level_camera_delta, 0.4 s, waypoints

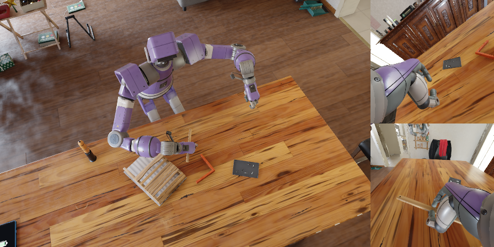R -84 1522 810, 1 88 47, 100 2 -5, 3, tips 18 33 106, 18 58 108, 6 45 63, -10 43 56. L 263 1375 982, 0 100 0, -34 0 94, 13, tips 17 -27 106, 18 -67 108, 7 -44 74, -10 -40 66. Base. Camera 2397, -6 84 53, 100 7 0

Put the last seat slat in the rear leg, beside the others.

R424504374506547503498t500505497i502492496m500499501r500499501 L500500500500500500499t499499500i499500500m500500500r500500500 B500500500
